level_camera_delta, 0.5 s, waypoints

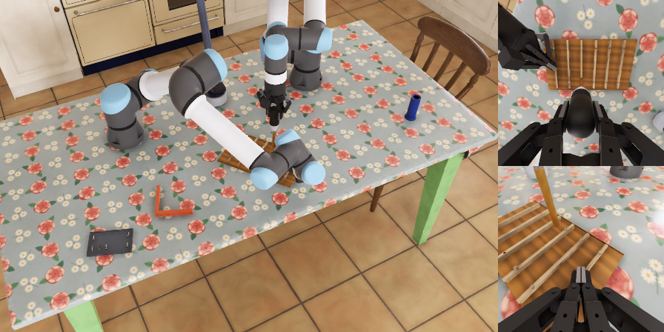R 143 1349 1257, -17 64 75, 97 0 22, 0. L 76 1170 1347, 0 100 -2, -89 1 45, 36. Camera 2151, -1 73 68, 100 1 0

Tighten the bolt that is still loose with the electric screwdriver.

R500505500500500500500 L462500426500500500491
